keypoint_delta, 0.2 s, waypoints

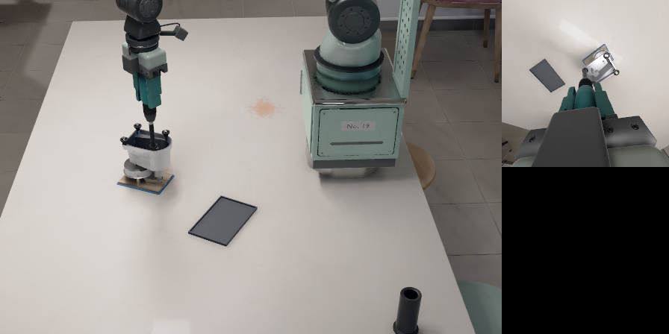R -228 835 1457, 0 100 0, -67 0 74, 35. Camera 1091, 0 57 82, 100 1 0

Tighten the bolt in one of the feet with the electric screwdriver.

R500503502477501524524500473
